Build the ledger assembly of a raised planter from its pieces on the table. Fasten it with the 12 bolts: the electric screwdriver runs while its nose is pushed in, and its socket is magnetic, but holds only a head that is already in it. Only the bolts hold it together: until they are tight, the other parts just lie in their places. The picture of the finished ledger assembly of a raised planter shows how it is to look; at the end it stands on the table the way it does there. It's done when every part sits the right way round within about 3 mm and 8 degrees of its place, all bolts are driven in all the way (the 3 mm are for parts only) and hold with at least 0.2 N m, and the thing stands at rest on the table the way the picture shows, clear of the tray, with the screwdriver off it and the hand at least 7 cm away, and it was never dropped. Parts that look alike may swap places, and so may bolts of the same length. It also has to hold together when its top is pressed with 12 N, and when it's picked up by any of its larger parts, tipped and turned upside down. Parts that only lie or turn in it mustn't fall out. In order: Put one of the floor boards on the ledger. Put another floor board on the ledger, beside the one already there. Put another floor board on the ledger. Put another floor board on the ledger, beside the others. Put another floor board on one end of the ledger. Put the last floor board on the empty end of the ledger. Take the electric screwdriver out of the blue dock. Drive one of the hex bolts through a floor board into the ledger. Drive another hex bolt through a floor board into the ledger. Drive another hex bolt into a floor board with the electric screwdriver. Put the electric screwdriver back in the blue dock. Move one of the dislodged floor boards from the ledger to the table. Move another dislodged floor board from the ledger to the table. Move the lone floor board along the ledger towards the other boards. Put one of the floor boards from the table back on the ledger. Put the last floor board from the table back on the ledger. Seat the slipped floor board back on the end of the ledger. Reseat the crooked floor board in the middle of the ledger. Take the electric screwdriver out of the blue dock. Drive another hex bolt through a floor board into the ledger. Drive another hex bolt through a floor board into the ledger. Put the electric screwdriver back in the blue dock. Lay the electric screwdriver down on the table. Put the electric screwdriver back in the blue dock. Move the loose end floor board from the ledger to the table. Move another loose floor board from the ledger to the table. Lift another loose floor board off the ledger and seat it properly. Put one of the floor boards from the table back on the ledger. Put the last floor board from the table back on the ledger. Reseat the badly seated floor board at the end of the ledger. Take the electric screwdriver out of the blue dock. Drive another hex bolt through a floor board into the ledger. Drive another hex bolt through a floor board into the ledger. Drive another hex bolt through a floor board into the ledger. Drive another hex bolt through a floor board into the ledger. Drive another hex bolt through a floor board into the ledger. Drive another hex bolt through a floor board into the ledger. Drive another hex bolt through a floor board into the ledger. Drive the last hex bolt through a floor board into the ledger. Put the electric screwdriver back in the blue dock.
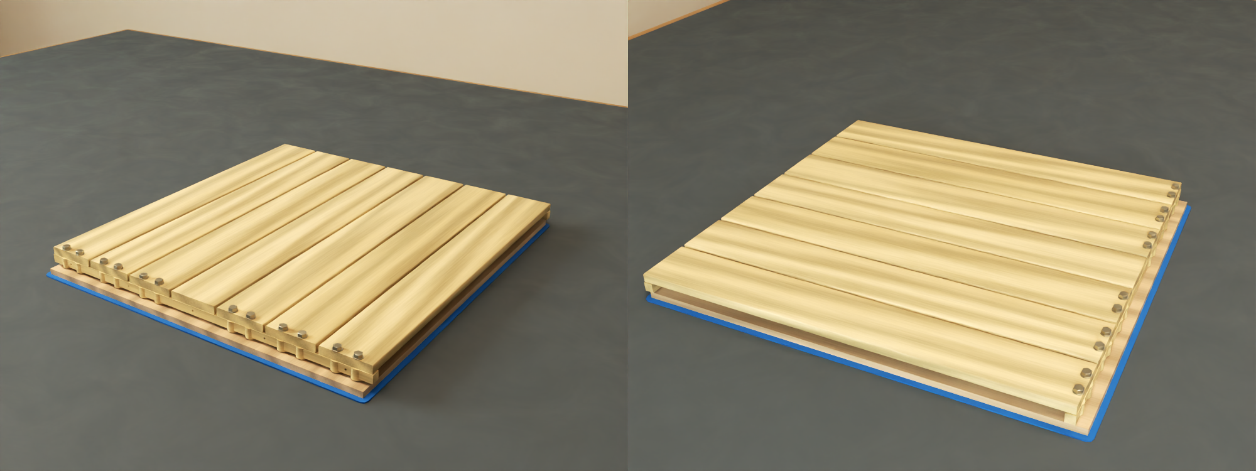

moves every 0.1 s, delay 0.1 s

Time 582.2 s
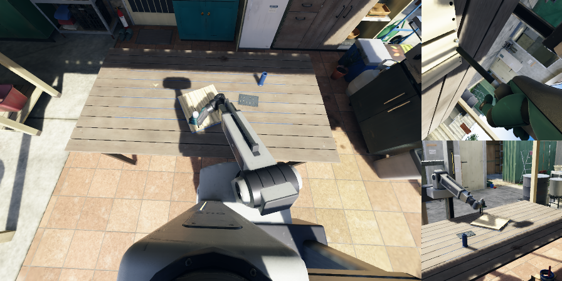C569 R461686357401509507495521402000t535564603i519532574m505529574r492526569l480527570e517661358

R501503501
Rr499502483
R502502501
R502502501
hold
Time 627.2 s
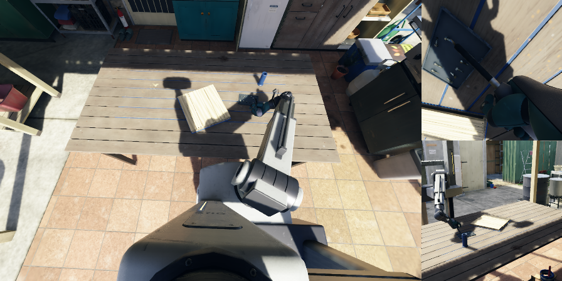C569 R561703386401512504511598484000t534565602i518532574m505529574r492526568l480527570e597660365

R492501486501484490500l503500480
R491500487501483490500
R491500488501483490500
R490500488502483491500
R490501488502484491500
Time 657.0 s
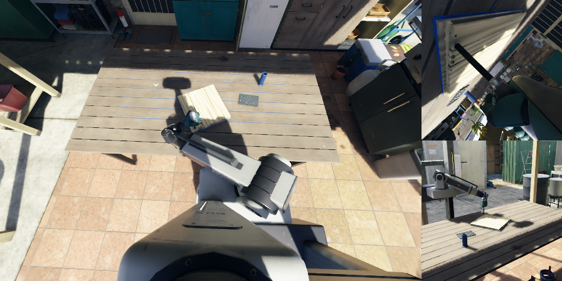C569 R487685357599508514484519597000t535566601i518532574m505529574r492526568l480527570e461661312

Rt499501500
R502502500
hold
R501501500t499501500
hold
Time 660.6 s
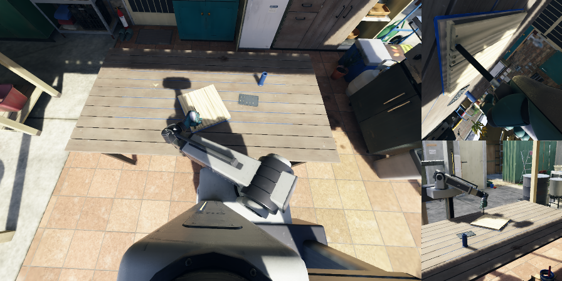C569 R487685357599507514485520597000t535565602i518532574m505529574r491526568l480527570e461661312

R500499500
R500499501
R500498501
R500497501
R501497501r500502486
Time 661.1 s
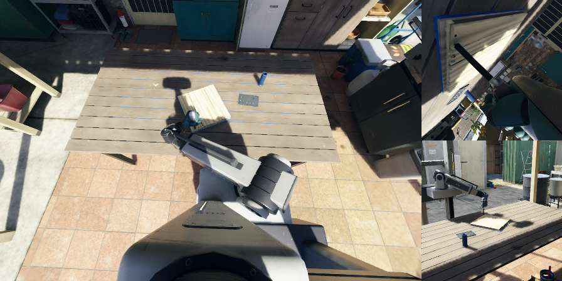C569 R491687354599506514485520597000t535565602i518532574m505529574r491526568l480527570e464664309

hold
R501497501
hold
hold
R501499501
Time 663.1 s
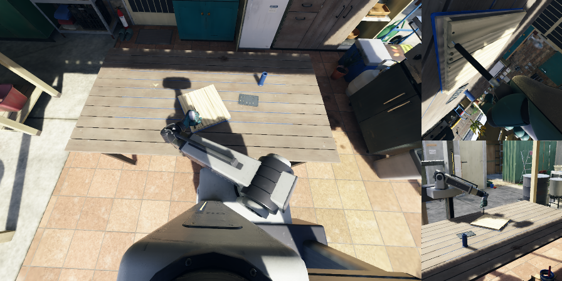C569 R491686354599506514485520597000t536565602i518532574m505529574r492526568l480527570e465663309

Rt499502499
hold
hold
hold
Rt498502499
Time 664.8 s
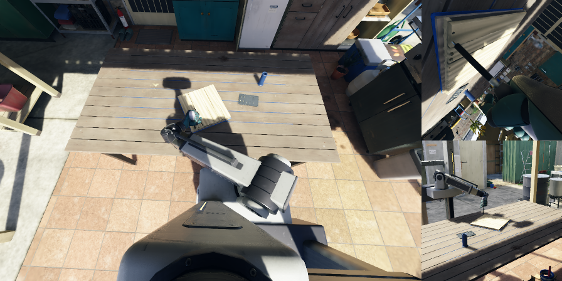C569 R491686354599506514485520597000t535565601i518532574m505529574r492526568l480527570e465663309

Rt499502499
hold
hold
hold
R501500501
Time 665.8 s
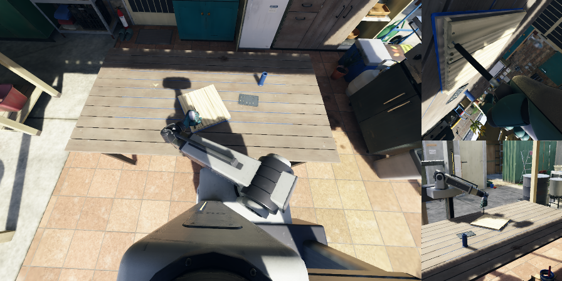C569 R491687354599506514485520597000t535565602i518532574m505529574r491526568l480527570e465663309

R501501500
R501502501
R501502501t499502498r500502486l503500481
R502502502
hold
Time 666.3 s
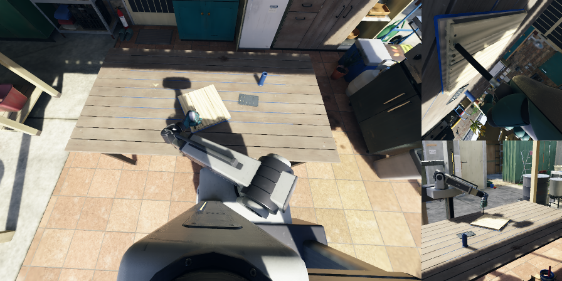C569 R491688354599506514485520597000t535565602i518532574m505529574r492526568l480527570e465664309

R502501502
R502502501
R502502501
R502502501
R502502500
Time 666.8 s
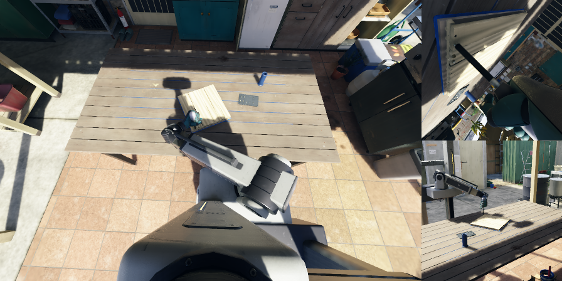C569 R487685358599507514485520597000t535565601i518532574m505529574r492526568l480527570e461661312

R502502500
hold
R501502501l502500481
hold
hold
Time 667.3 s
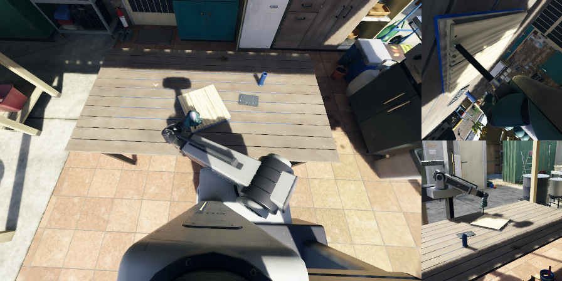C569 R487685358599507514485520597000t535565601i518532574m505529574r492526568l480527570e461661312

R501502500
hold
R501501500
Rt499501500
R501502500
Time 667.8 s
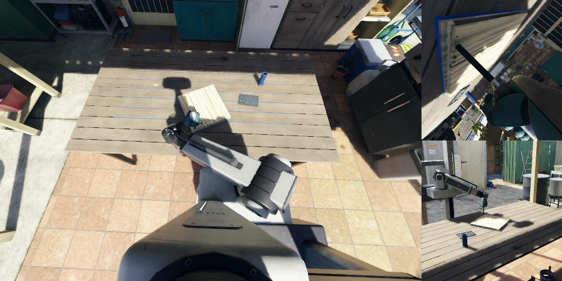C569 R487685357599508514485520597000t535565601i518532574m505529574r492526568l480527570e461661312

Rl503500481
hold
R501502501t499502499
R501503501
hold
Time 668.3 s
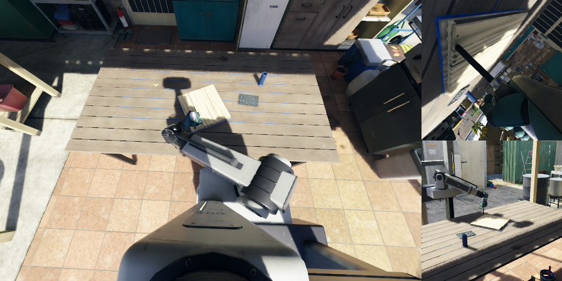C569 R487686357599507514484520597000t535565602i518532574m505529574r492526568l480527570e461661312

hold
hold
R502502500
hold
R501502501
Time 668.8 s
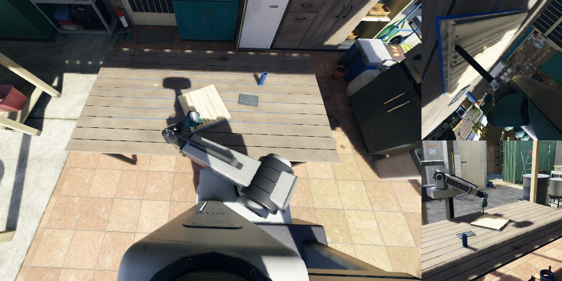C569 R487686357599508514484520597000t535565602i518532574m505529574r492526568l480527570e461661312

hold
hold
R501503500
R502503501t498503498
Rl502499481
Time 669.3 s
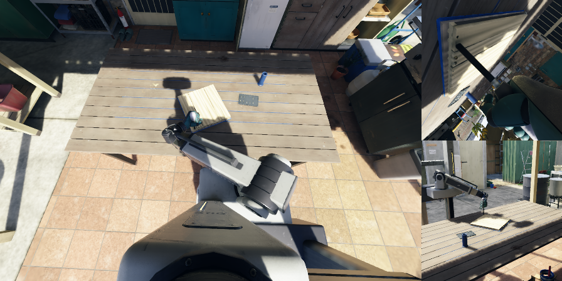C569 R487686357599508515484519597000t535565602i518532574m505529574r492526568l480527570e461661312

hold
hold
hold
R502503500t499502499
R501500501500500500500
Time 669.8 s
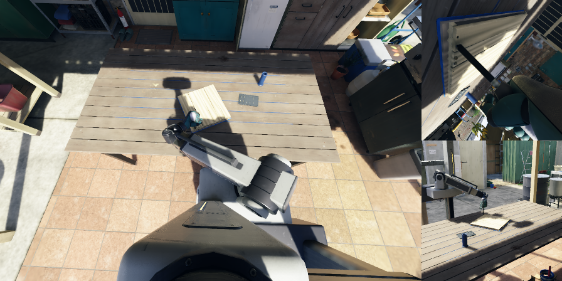C569 R487686357598508516483519597000t535566601i518532574m505529574r491526569l479527570e461662311

R503500502499501500500r501501485l503500481
R504501501
hold
Rl503500480
hold
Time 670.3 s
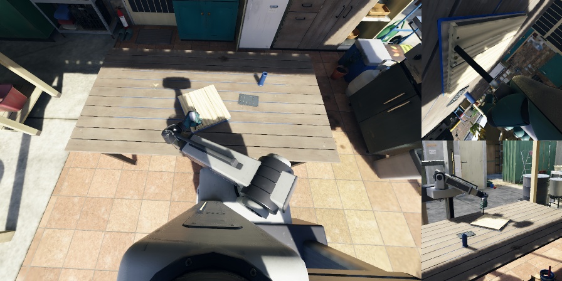C569 R491689354599506516483521596000t535565602i518532574m505529574r492526569l480527570e466664309

Rl503499480
R501502501501501498500
R500500501500501498500
R501500501499500498500
Rl503500480
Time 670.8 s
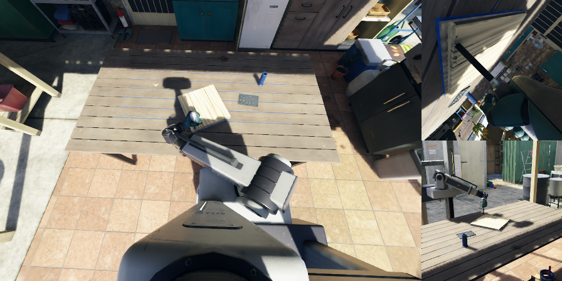C569 R487686357598510515483519597000t535566601i518532574m505529574r492526568l480527570e462660312

hold
hold
Rr499502485
R500501501500501497500
R500502501
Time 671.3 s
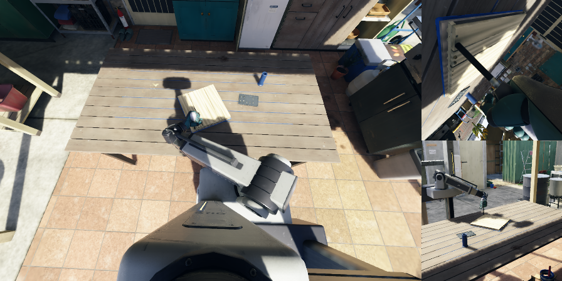C569 R487686357598509515483519597000t535566601i518532574m505529574r492526568l480527570e462661312

hold
R500502501
hold
R500503501t499501500
hold
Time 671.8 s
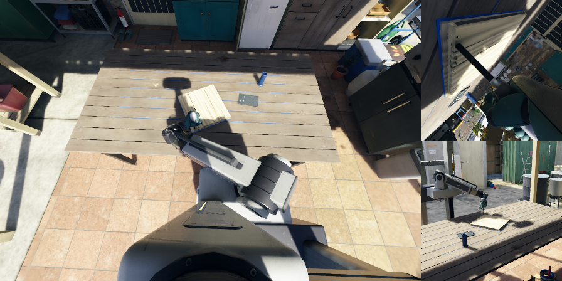C569 R487686357598509515484519597000t535565601i518532574m505529574r492526568l480527570e461661312

R501500501500500500500
R501500501500500498500t499502499l502499480
R500501502499501497500
hold
hold
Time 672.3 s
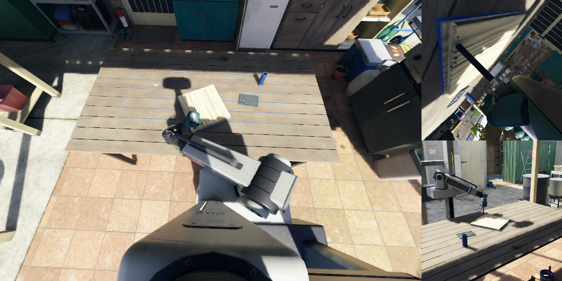C569 R487686357598508516483518597000t535565602i518532574m505529574r492526568l480527570e461661311

Rr500503485
Rl503500480
R501502502499502498500
hold
R501502503498501498500t499502498
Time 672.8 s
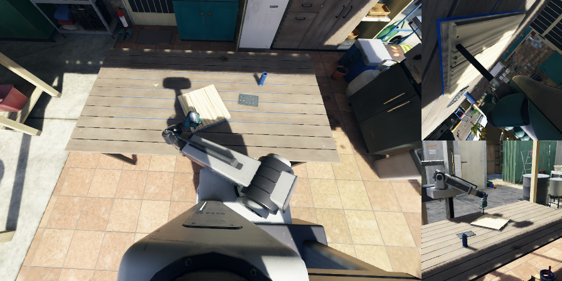C569 R487686357598508515483518597000t535565602i518532574m505529574r492526568l480527570e461662312

R501500502499500499500
hold
R503501502t499502499
hold
R503501502499502501500l504500481
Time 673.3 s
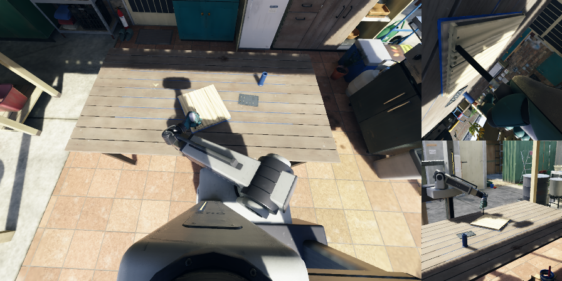C569 R491689354598506517482519597000t535565601i518532574m505529574r491526569l480527570e466665308

hold
R503501503499502500500
hold
R503499502l503500481
R502498503
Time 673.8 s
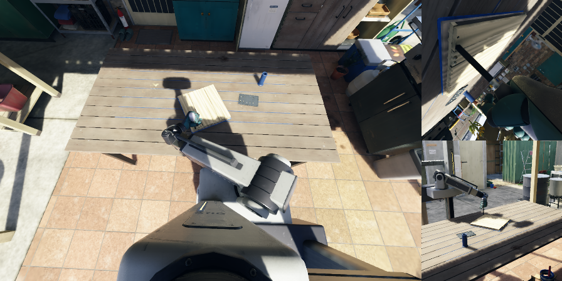C569 R491688354599505516483519597000t535565601i518532574m505529574r492526569l480527570e465665308

R502498503
Rt499502500
R503499502499502502500
hold
hold
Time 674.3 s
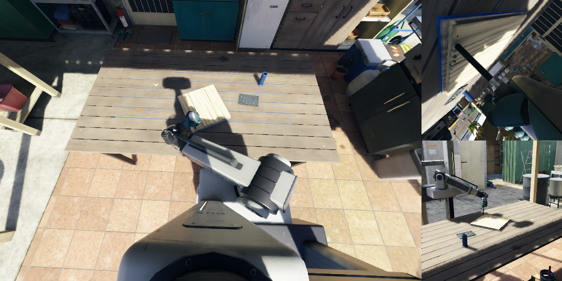C569 R491688354599504516484520597000t536565602i518532574m505529574r492526569l480527570e465665308

hold
Rt499503498
hold
hold
hold
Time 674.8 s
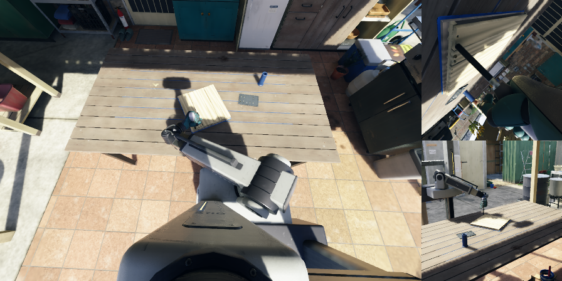C569 R491688354599504516484520597000t536565602i518532574m505529574r492526569l480527570e465665308

hold
hold
hold
hold
hold
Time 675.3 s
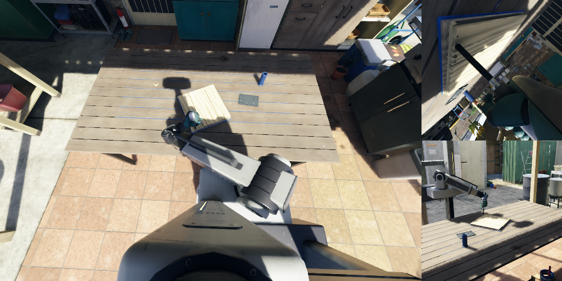C569 R491688354599505516484520597000t536565602i518532574m505529574r492526569l480527570e465665308

hold
hold
Rt498503498
Rr499503485
hold
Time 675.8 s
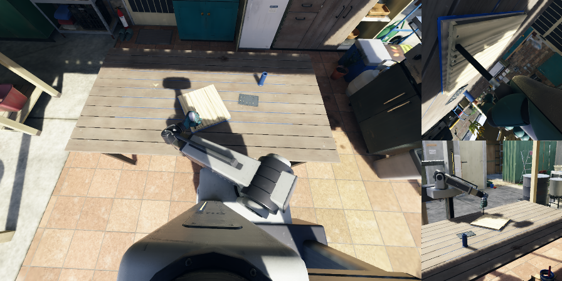C569 R491688354599505516484520597000t535565602i518532574m505529574r492526569l480527570e465665308

hold
Rt499502498l503500482
hold
hold
hold
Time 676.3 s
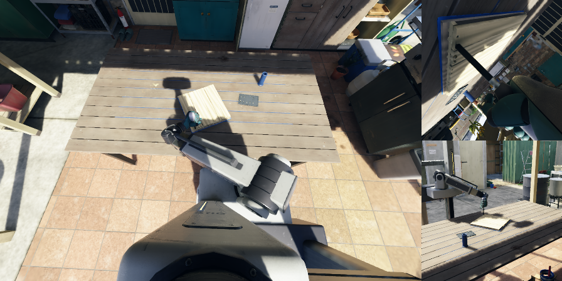C569 R491688354599505516484520597000t535566601i518532574m505529574r491526569l480527570e465665308

Rr500503485
Rl502500482
Rt499502500
hold
hold
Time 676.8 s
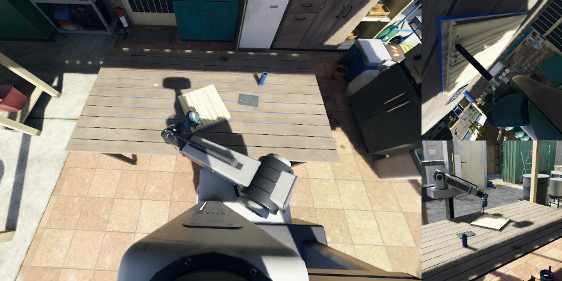C569 R491688354599505516484520597000t535566601i518532574m505529574r492526569l480527570e465665308

Rt499502499l503500481
hold
hold
hold
hold
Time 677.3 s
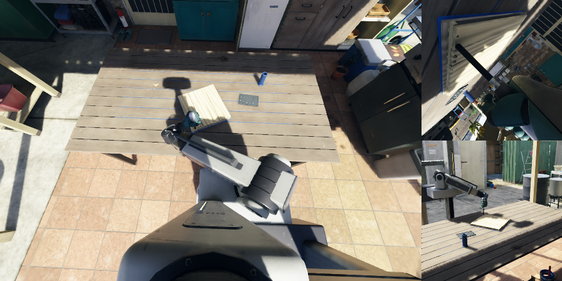C569 R491688354599505516484520597000t536565602i518532574m505529574r492526569l480527570e465665308

hold
hold
hold
hold
hold
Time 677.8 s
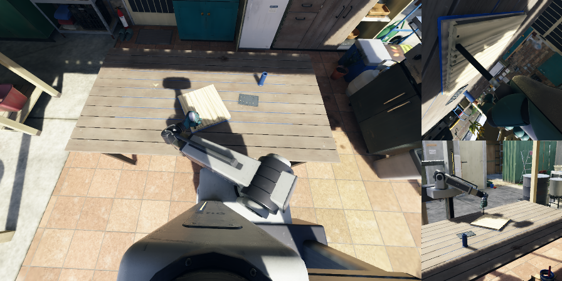C569 R491688354599505516484520597000t536565602i518532574m505529574r492526569l480527570e465665308

hold
hold
hold
hold
Rl502500481
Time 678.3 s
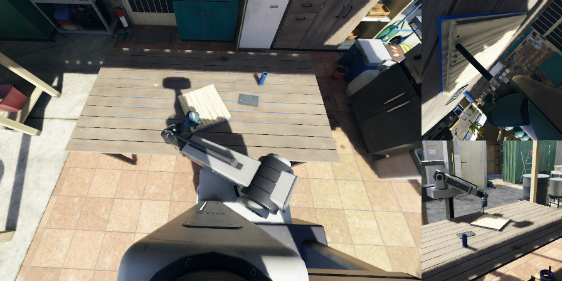C569 R491688354599505516484520597000t536565602i518532574m505529574r492526569l480527570e465665308

Rr499503484
hold
hold
hold
hold
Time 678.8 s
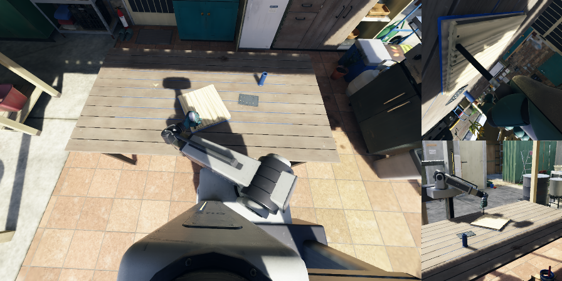C569 R491688354599505516484520597000t536565602i518532574m505529574r492526569l480527570e465665308

Rt498502499
hold
hold
hold
hold
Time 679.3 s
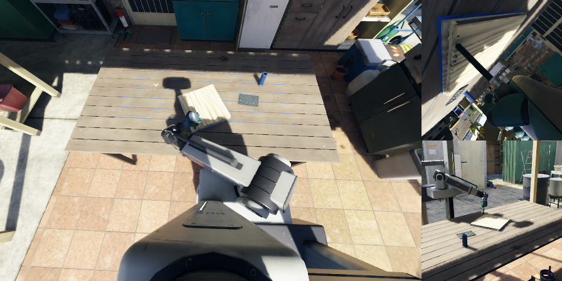C569 R491688354599505516484520597000t535565602i518532574m505529574r491526569l480527570e465664308

hold
hold
hold
hold
hold
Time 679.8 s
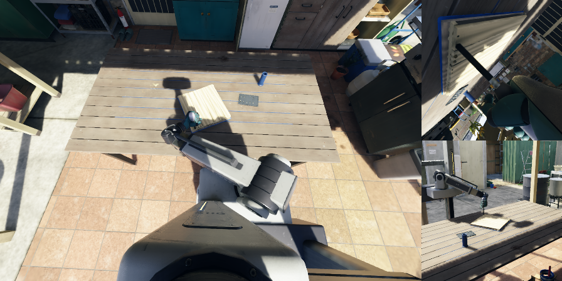C569 R491688354599505516484520597000t535565602i518532574m505529574r491526569l480527570e465664308

Rt499502498
Rr500503484
Rl503500480
Rt499502499
hold
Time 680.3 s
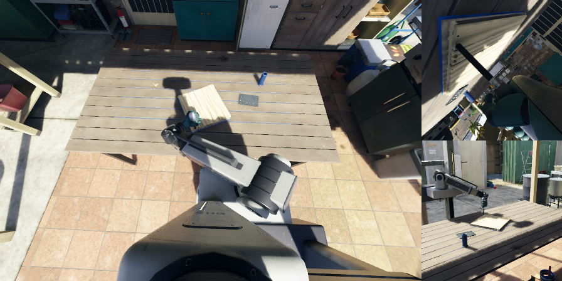C569 R491688354599505516484520597000t535565601i518532574m505529574r492526569l480527570e465664308

hold
Rt499502500
hold
hold
hold
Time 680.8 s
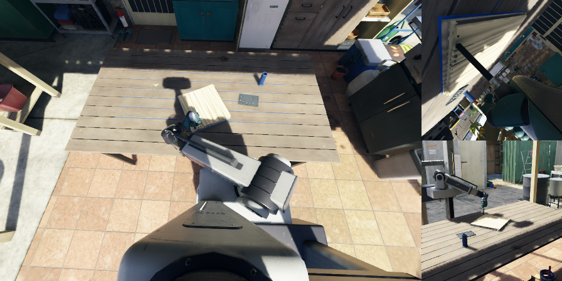C569 R491688354599505516484520597000t536565602i518532574m505529574r492526569l480527570e465664308

hold
hold
Rt499503498
hold
Rr499503484
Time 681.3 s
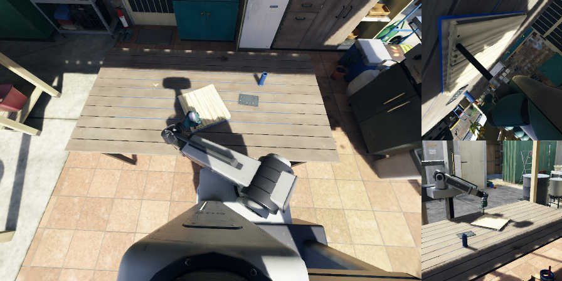C569 R491688354599505516484520597000t536565602i518532574m505529574r492526569l480527570e465664308

hold
hold
hold
hold
hold
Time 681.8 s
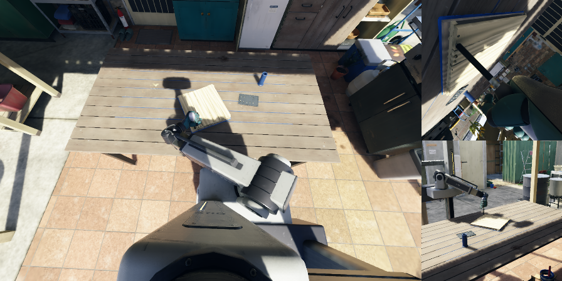C569 R491688354599505516484520597000t536565602i518532574m505529574r492526569l480527570e465664308

hold
hold
Rl502499480
hold
hold
